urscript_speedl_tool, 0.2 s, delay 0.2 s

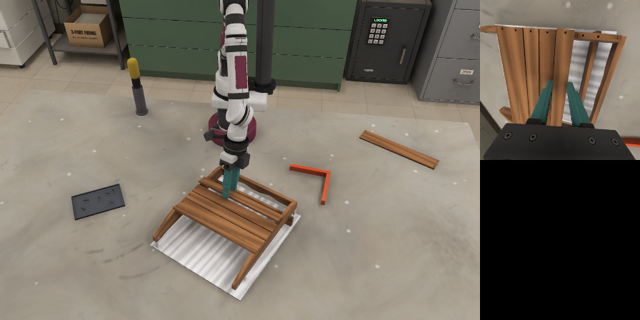R -32 904 824, -12 98 -19, 54 22 81, 28. Camera 997, 0 69 72, 100 0 0

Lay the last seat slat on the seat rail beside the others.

speedl(in_tool([0.000, 0.002, 0.007, 0.00, 0.00, 0.00]), a=5)
rq_move(255)
